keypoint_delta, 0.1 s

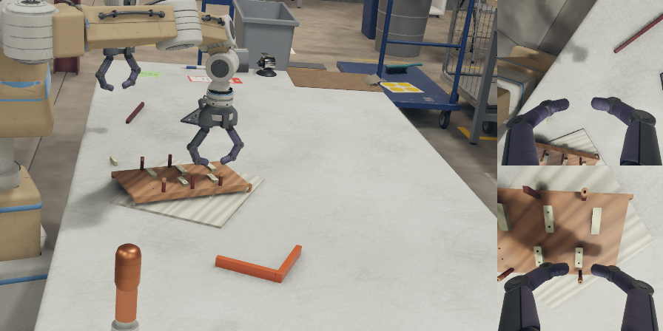R -15 675 1731, 0 100 0, 89 0 46, 30, tips 0 -24 130, 0 23 131. L -283 609 2037, 0 100 0, 67 0 74, 30, tips 0 23 130, 0 -23 131. Base. Camera 739, 3 36 93, 100 -9 0

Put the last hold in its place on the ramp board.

R500499500496501497504501501t500500500i500500500 L500500500503500503497500496t500501500i500499500 B500500500
